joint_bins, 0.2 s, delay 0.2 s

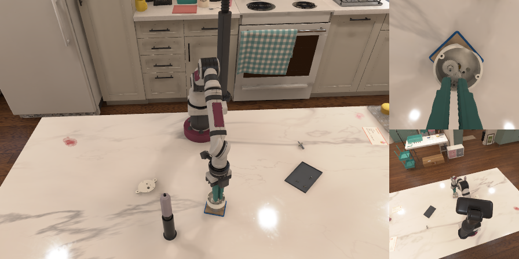R joints -5 45 84 -16 60 -39, 470 40 84, 0 0 -100, -46 89 0, 9. Camera 1133 -48 964, -77 1 -64, 3 100 -2

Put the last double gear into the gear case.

128 129 129 129 126 128 1
